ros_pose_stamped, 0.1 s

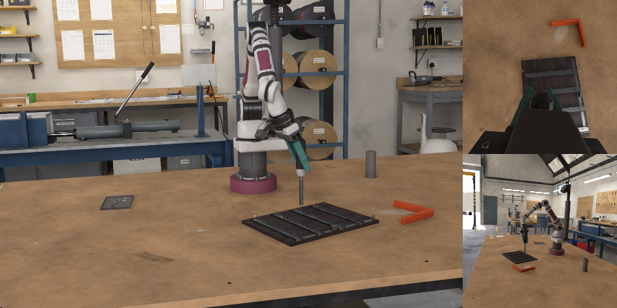R 371 67 153, -8 42 -90, 98 17 0, 27. Camera 1698 -378 447, -97 17 -18, 18 98 -3
pose: {position: {x: 0.3709, y: 0.0670, z: 0.1532}, orientation: {x: -0.627, y: -0.748, z: -0.140, w: 0.168}}
gripper: {position: 0.0270}

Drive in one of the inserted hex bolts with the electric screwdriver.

pose: {position: {x: 0.3709, y: 0.0670, z: 0.1501}, orientation: {x: -0.627, y: -0.748, z: -0.140, w: 0.168}}
gripper: {position: 0.0003}
